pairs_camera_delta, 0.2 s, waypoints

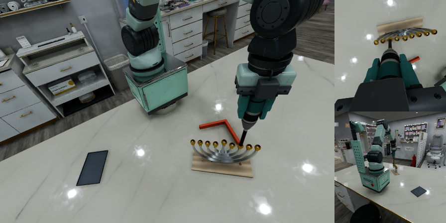R 212 1 380, 15 72 68, -97 -3 24, 37. Camera 1330, -15 -72 -68

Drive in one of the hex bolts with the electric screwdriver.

position x=+1 y=+3 z=+4 rotation rx=+0.2 ry=+0.0 rz=+0.1 grip=-17
